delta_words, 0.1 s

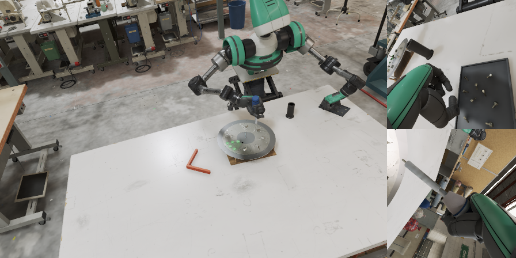R 226 847 1010, 29 25 -92, 95 0 30, 0, tips 36 65 102, 20 36 70, 5 35 71, -9 30 67, -21 29 65. L 671 1053 1252, -4 99 -14, 97 1 -24, 2, tips 18 -34 107, 18 -60 108, 6 -43 74, -10 -40 66, -21 -39 59. Base. Camera 1064, -8 66 75, 99 13 0

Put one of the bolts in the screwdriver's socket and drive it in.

R left 53 up 11 near 2 tipnear 6 cw 3 tipleft 3t498505497i501509486m500506481r499510483l499510483 L right 13 down 1 away 8 tipaway 4 tipright 1 close 1t500500500i500500500m500500500r500500500l500500500 B500500500
